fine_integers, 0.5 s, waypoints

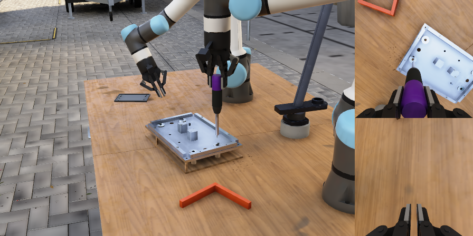R 401 -415 830, -35 34 -87, 93 3 -37, 9. L 323 99 1022, -1 -3 -100, 71 -70 1, 31. Camera 708 1236 1393, -21 -90 -38, -97 24 -4
40134,-41529,83007,-18914,-18294,301,855,32341,9913,102194,28807,12000,-384,3115

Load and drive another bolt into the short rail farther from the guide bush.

44498,-51296,81407,-24283,-17596,792,927,32917,11180,101078,28856,12016,-300,0
